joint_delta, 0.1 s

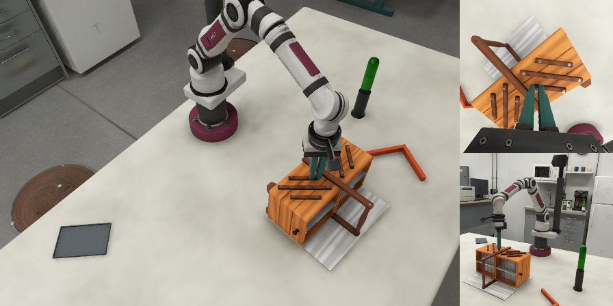R joints 13 34 84 -19 75 -163, 442 -90 174, -1 3 -100, -78 -63 -1, 6. Camera 645 -603 921, -44 45 -78, 77 64 -6

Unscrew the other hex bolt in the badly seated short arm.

R500500500500500500504
